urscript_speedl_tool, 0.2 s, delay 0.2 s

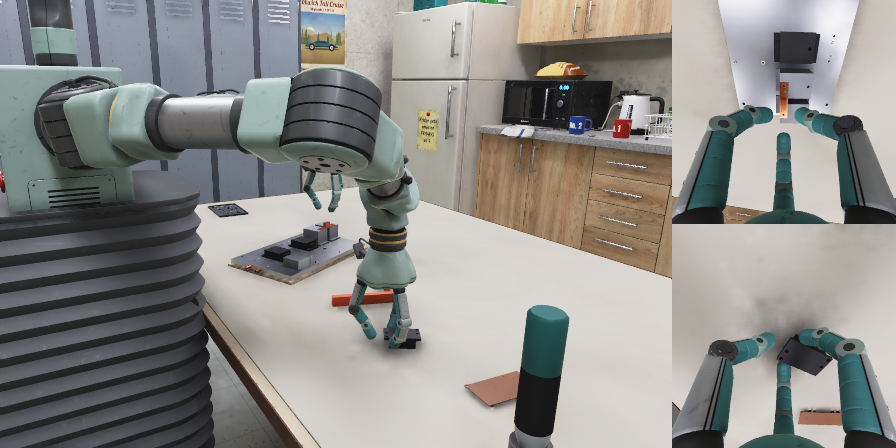R 83 399 760, 0 100 0, 100 0 -5, 36, tips 0 -20 147, 24 14 147, -25 14 146. L -20 304 1265, -1 100 2, -100 -1 8, 30, tips 0 23 147, 20 -11 146, -20 -12 147. Base. Camera 421, 0 27 96, 100 -1 0

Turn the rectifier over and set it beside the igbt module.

speedl(in_tool([0.000, 0.000, 0.000, 0.00, 0.00, 0.00]), a=5) # right
rq_move(199) # right
set_thumb([0.000, 0.016, 0.000]) # right
set_index([0.000, 0.000, 0.000]) # right
set_middle([0.000, 0.000, 0.000]) # right
speedl(in_tool([0.000, 0.000, 0.000, 0.00, 0.00, 0.00]), a=5) # left
rq_move(201) # left
set_thumb([0.000, 0.000, 0.000]) # left
set_index([0.000, 0.000, 0.000]) # left
set_middle([0.000, 0.000, 0.000]) # left
set_base([0.000, 0.000, 0.00])
